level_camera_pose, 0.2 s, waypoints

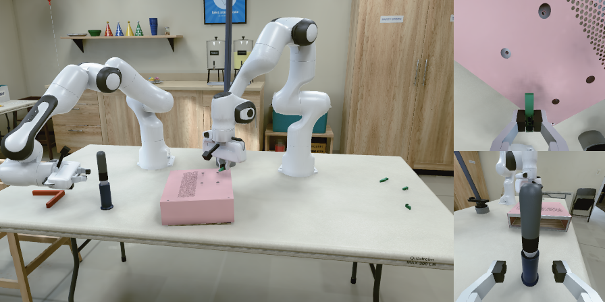R -532 479 1281, 98 9 16, 16 0 -99, 59. L -16 479 1363, 1 100 0, -75 1 66, 9. Camera 617, 0 29 96, 100 1 0
R367620570598509516516500401059 L496620591501600500425501566009

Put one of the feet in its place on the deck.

L495620594501600500436500576000
